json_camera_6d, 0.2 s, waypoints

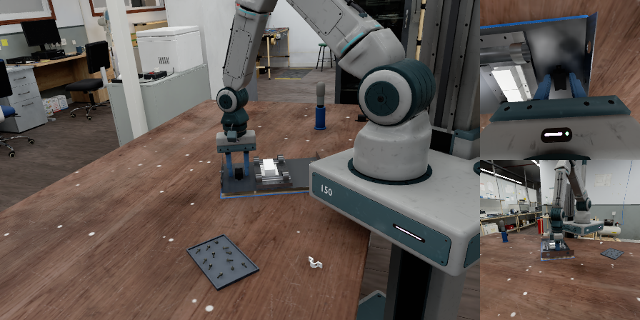R -4 34 1084, 7 91 41, -100 7 1, 37. Base. Camera 497, -7 -91 -40
{"arm": {"position": [-0.004, 0.034, 1.084], "rotation": [0.018, 0.406, -0.914, -0.997, 0.075, 0.014], "gripper": 0.037}, "base": [0.000, 0.000, 0.000]}

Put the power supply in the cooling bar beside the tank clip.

{"arm": {"position": [-0.004, 0.033, 1.084], "rotation": [0.013, 0.408, -0.913, -0.997, 0.076, 0.020], "gripper": 0.033}, "base": [0.000, 0.000, 0.000]}
